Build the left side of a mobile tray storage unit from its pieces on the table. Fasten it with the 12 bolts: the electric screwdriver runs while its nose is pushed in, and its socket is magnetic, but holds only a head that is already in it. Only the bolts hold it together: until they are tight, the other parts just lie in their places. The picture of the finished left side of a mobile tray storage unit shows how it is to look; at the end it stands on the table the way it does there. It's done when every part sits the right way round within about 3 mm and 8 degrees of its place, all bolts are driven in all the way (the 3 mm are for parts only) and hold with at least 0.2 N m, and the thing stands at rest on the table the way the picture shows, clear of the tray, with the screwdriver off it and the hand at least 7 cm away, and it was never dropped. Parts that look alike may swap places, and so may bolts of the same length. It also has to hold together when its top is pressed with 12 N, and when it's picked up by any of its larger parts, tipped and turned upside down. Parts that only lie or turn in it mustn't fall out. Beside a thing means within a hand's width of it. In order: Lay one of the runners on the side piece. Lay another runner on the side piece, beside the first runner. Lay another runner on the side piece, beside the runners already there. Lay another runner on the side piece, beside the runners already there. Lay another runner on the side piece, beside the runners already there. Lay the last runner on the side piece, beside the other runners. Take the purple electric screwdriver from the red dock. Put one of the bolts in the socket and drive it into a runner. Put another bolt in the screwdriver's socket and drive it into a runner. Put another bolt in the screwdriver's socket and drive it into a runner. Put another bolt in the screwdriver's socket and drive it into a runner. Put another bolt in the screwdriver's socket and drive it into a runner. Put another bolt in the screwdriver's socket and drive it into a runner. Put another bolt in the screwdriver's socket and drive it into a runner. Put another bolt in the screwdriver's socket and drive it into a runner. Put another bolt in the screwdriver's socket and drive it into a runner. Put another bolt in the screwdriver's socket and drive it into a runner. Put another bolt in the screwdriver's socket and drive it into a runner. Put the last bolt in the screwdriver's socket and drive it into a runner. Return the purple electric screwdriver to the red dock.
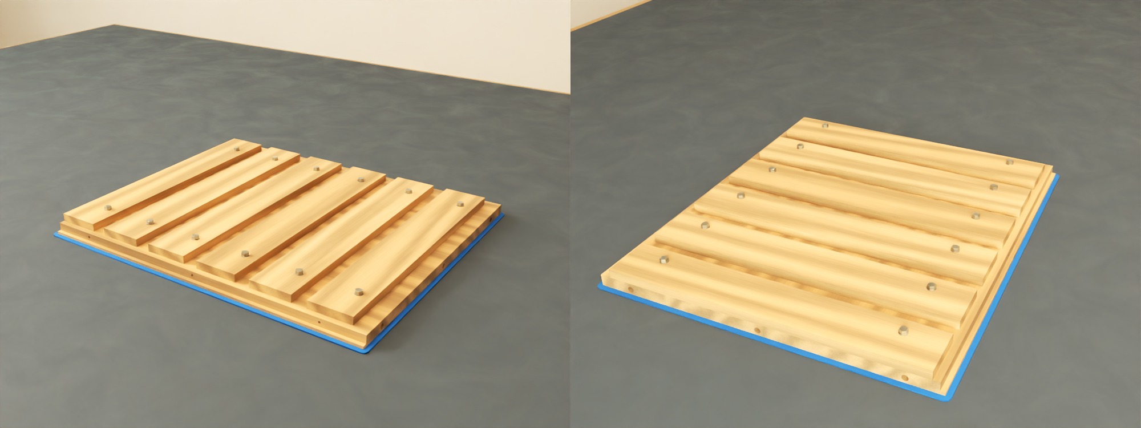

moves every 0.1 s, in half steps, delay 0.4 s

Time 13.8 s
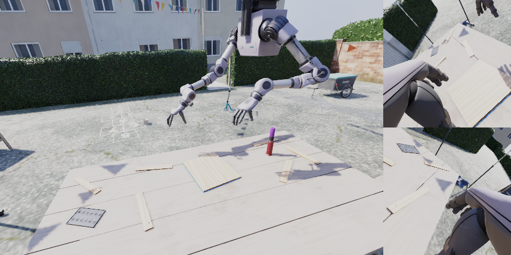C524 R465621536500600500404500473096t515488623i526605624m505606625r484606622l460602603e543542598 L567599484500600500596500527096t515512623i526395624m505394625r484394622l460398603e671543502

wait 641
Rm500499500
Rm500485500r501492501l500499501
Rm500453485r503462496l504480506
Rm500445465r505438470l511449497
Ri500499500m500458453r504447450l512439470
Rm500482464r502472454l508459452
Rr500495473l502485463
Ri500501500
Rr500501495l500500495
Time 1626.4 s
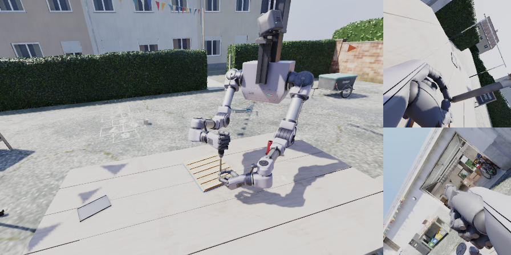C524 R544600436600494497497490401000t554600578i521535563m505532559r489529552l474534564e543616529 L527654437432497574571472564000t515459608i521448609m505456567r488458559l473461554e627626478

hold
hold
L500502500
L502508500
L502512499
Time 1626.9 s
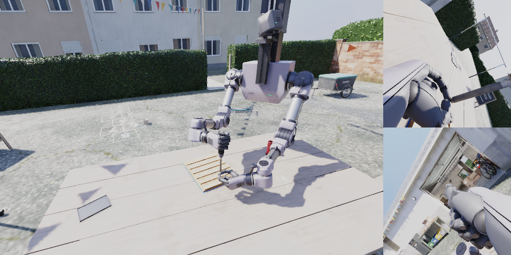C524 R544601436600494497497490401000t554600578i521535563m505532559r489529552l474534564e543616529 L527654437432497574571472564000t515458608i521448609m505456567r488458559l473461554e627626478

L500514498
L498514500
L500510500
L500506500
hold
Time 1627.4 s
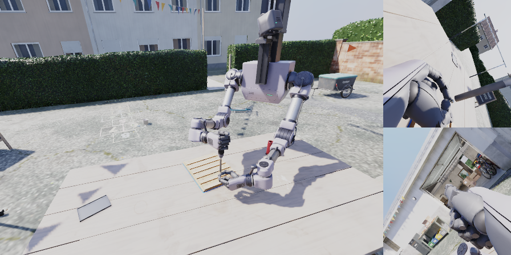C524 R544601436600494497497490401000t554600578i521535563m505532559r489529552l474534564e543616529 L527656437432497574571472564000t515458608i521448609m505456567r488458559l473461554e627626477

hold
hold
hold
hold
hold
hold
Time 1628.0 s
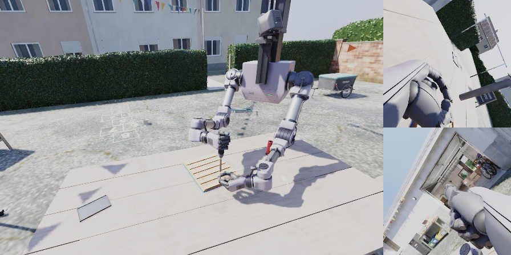C524 R544601436600494497497490401000t554600578i521535563m505532559r489529552l474534564e543616529 L527658437432497574571472564000t515458608i521448609m505456567r488458559l473461554e627625476

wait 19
L500500500502498500500
L500498500510498494500
L500496502519500490500
L498492501524500487500
L498492500524498487500
L500490500515498491500
L500490502
L500492500
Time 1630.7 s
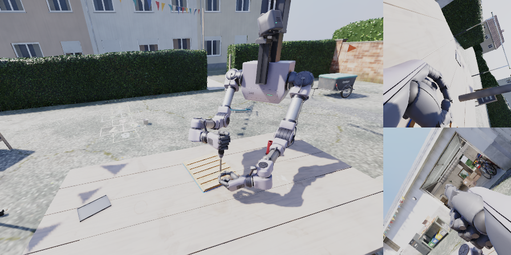C524 R544601436600494497497490401000t554600578i521535563m505532559r489529552l474534564e543616529 L527657437431493573569461561000t515458608i521448609m505456567r488458559l473461554e627626478

L498494500
L500494498
L500494500
hold
L500498500
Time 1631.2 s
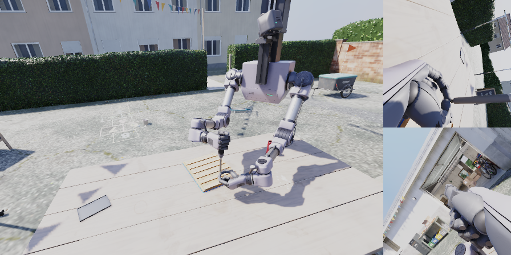C524 R544601436600494497497490401000t554600578i521535563m505532559r489529552l474534564e543616529 L527655437431491571566454559000t515458608i521448609m505456567r488458559l473461554e627627479

hold
hold
hold
hold
hold
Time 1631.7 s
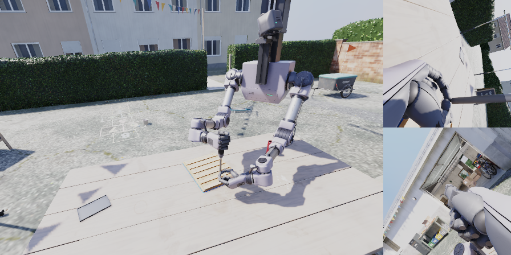C524 R544601436600494497497490401000t554600578i521535563m505532559r489529552l474534564e543616529 L527654437431491571567454559000t515459608i521448609m505456567r488458559l473461554e627627480

Lt501497498
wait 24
Lt501497499i500502499
Lt500499500i500501500
Lt500501500i500499500
hold
Lt500502500i500499500
Li500498500
Lt500504500i500496500m500500502r500501502l500501501
Lt501506500i501494500m500501505r500501504l500501503
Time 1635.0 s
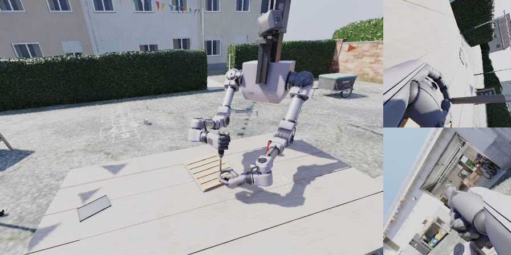C524 R544601436600494497497490401000t554600578i521535563m505532559r489529552l474534564e543616529 L527654437431491571567455559000t515460608i521447609m505456567r488458559l473461554e627627480

Lm500501505r500501505l500501504
Lm500500505r500501504l500501504
hold
Lr500500502
Lm500500501r500500501l500500501
L502500499
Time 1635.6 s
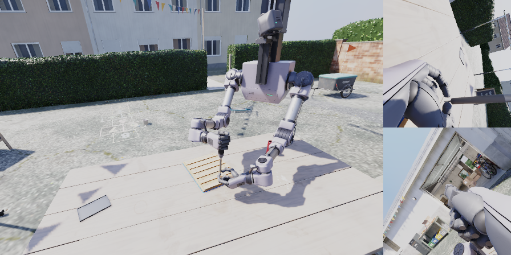C524 R544601436600494497497490401000t554600578i521535563m505532559r489529552l474534564e543616529 L527654437431491571567455559002t515466608i522441609m505457572r489460564l473462558e627627480

L507500498
L515502497
R500500502 L518504500498502501500
R503502513 L521506505493502504500
R504506526500502502500 L522506510486502505500
R505514548500504500500 L526510521478502507500
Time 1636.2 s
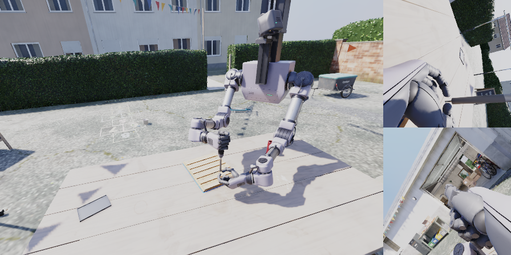C524 R544601436600494497497490401000t554600578i521535563m505532559r489529552l474534564e543616529 L528654436431491571567455559003t515466608i522441609m505456574r489460566l473463559e628627480

R506522569500506500500 L526512529471502509500
R511528591500508500500 L525516539464502512500
R514532602500508500500 L522516545458504512500
R515534607500508500500 L519516550451504515500
R516530605500508500500 L518518554451504517500
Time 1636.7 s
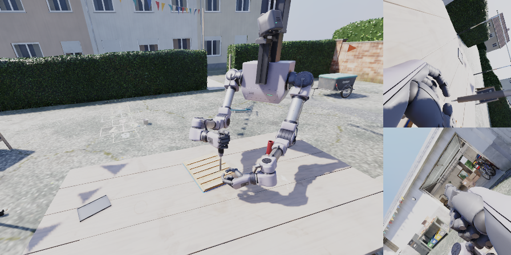C524 R545603446600494494494490401000t554600578i521535563m505532559r489529552l474534564e547624538 L535656440432499573570468564003t515466608i522441609m505456574r489460566l473463559e634631484

R514530604500508500500 L520516554451506517500
R514530602500508500500 L522514555451506515500
R511530599500508500500 L522514555449504516500
R510528593498508500500 L522516555451504517500
R508530578498506500500 L520516552453506515500
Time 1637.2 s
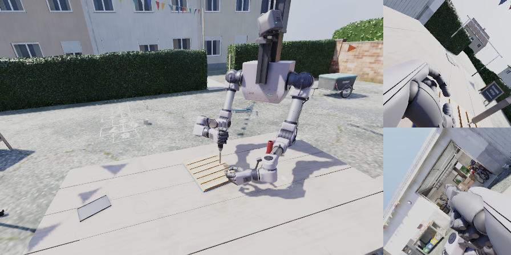C524 R549611470599494486486491401000t554600578i521535563m505532559r489529552l474534564e554636567 L540661451433519572574502568003t515466608i522441609m505456574r489460566l473463559e641636496

R509534558500504500500 L521514548455506514500
R504532534 L519512540460504513500
R503528515 L517512533467504510500
R499520504 L510508525475502508500
R498512500 L504506515485502504500
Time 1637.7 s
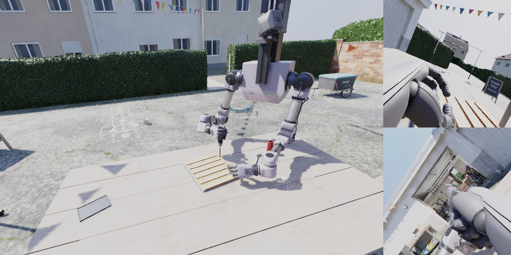C524 R552619493598494479479490403000t554600578i521535563m505532559r489529552l474534564e554635597 L546666465432539562573540555003t515466608i522441609m505456574r489460566l473463559e647638509

L502502509493502502500
hold
L500500500500500500500
hold
hold
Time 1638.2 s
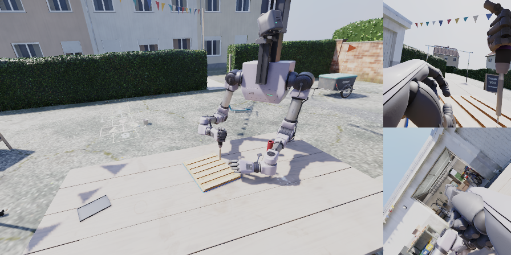C524 R553624496598493479478490403000t554600578i521535563m505532559r489529552l474534564e554635599 L549668472430548553571557542003t515466608i522441609m505456574r489460566l473463559e649638514

hold
hold
hold
hold
hold
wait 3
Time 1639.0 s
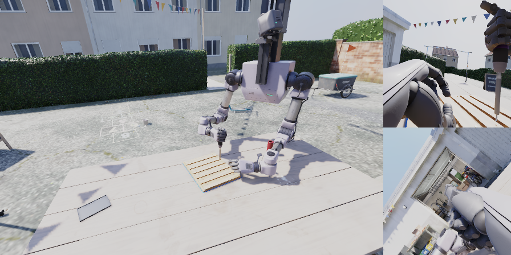C524 R553624496598493479478490403000t554600578i521535563m505532559r489529552l474534564e554635599 L549668472430548553571557542003t515466608i522441609m505456574r489460566l473463559e649638514

R500502500
R500508498
R502512499
R502508499
R500504500
R498502500
R498502500
R500504500
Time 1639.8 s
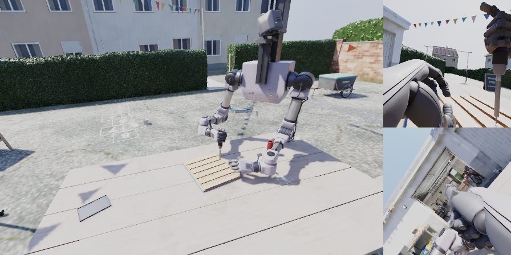C524 R553626496597493479478490403000t554600578i521535563m505532559r489529552l474534564e555635598 L549668472430548553571557542003t515466608i522441609m505456574r489460566l473463559e649638514

hold
hold
R500500500
hold
hold
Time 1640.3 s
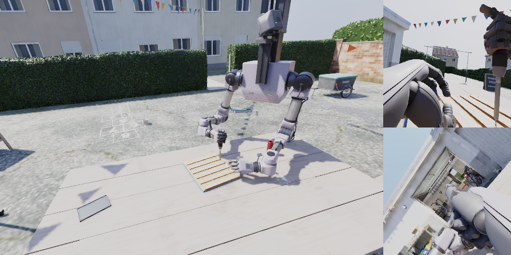C524 R553627496598493479478490403000t554600578i521535563m505532559r489529552l474534564e555635598 L549668472430548553571557542003t515466608i522441609m505456574r489460566l473463559e649638514

hold
R500500500
R500504500
R500508500
R500508500
R500508500
R500508500
R500510500
hold
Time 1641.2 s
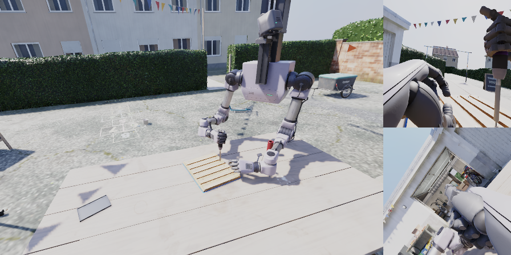C524 R553628496598493479478490403000t554600578i521535563m505532559r489529552l474534564e556635598 L549668472430548553571557542003t515466608i522441609m505456574r489460566l473463559e649638514

hold
R498506500
hold
hold
L500500500
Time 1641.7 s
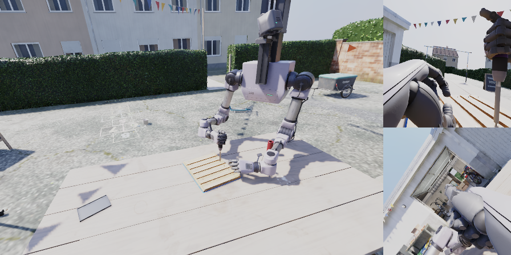C524 R553629495598494479479490403000t554600578i521535563m505532559r489529552l474534564e556635598 L549668472430548553571557542003t515466608i522441609m505456574r489460566l473463559e649638514

R500506502
hold
hold
R498506500
R498508500
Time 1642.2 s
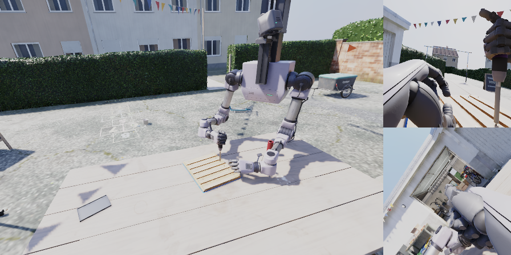C524 R553630495598494479478490403000t554600578i521535563m505532559r489529552l474534564e556635598 L549668472430548553571557542003t515466608i522441609m505456574r489460566l473463559e649638514

hold
hold
hold
hold
hold
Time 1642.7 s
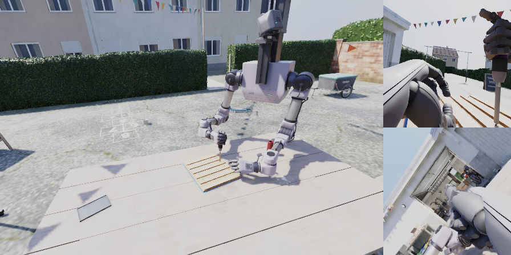C524 R553630495598494479479490403000t554600578i521535563m505532559r489529552l474534564e556636598 L549668472430548553571557542003t515466608i522441609m505456574r489460566l473463559e649638514

hold
hold
R500508502
hold
hold
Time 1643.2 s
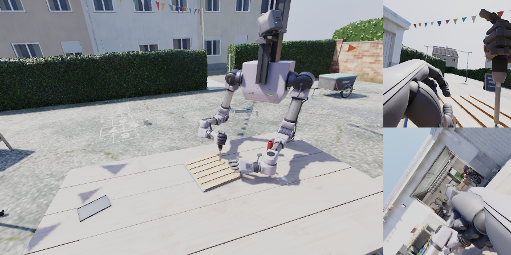C524 R553630495598494479478490403000t554600578i521535563m505532559r489529552l474534564e556636598 L549668472430548553571557542003t515466608i522441609m505456574r489460566l473463559e649638514

R498506500
hold
hold
hold
hold
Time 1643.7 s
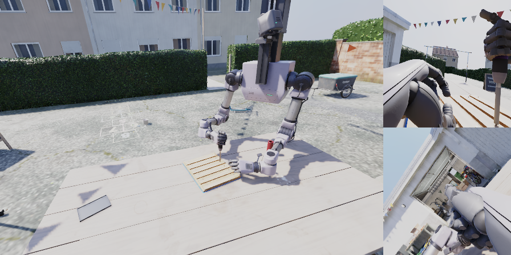C524 R553630495598495479479490403000t554600578i521535563m505532559r489529552l474534564e556636598 L549668472430548553571557542003t515466608i522441609m505456574r489460566l473463559e649638514

R498508501
hold
hold
hold
hold
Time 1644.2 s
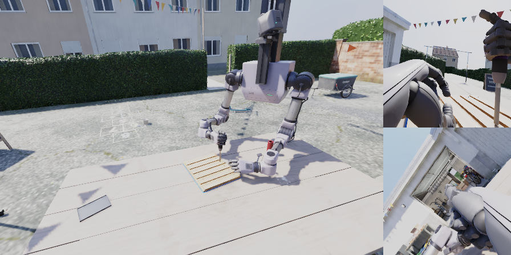C524 R553630495598494479478490403000t554600578i521535563m505532559r489529552l474534564e556636598 L549668472430548553571557542003t515466608i522441609m505456574r489460566l473463559e649638514

hold
hold
hold
R500508500
hold
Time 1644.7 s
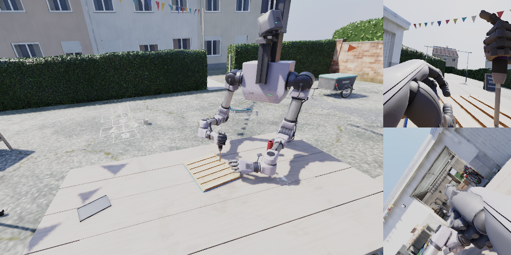C524 R553631495598494479478490403000t554600578i521535563m505532559r489529552l474534564e556636598 L549668472430548553571557542003t515466608i522441609m505456574r489460566l473463559e649638514

hold
R498506501
hold
hold
hold
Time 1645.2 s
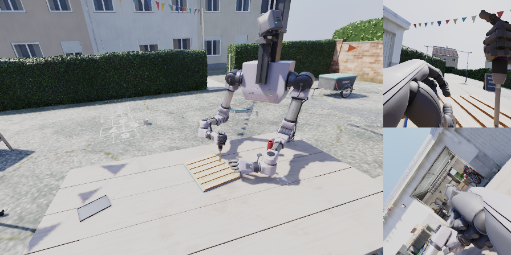C524 R553631495598495479478490403000t554600578i521535563m505532559r489529552l474534564e556636597 L549668472430548553571557542003t515466608i522441609m505456574r489460566l473463559e649638514

hold
hold
R500508500
hold
hold
